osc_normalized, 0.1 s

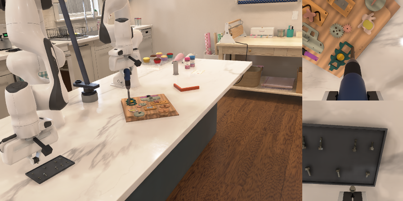R 351 -661 50, 0 0 -100, -7 -100 0, 2. L 316 -15 204, 1 -1 -100, -20 -98 1, 35. Camera 1167 -1151 567, -50 80 -35, 86 51 -6

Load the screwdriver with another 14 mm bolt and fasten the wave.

[0.000, 0.000, 0.000, 0.000, 0.000, 0.000, 1.00, 0.002, -0.003, 0.054, 0.000, 0.000, 0.000, 0.38]
